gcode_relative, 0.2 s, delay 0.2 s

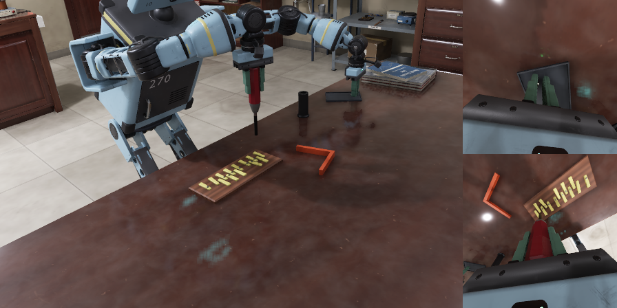R 554 -3 265, -1 0 -100, -35 -94 1, 33. L 486 675 15, 0 -1 -100, 21 -98 1, 11. Base. Camera 1437 -888 731, -66 57 -48, 69 72 -8

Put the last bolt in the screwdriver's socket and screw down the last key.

T1 G91 G1 X0.0 Y0.0 Z0.0 A0.0 B0.0 C0.0 S0.2
T2 G91 G1 X-4.7 Y-0.6 Z0.1 A0.0 B0.0 C0.0 S11.0
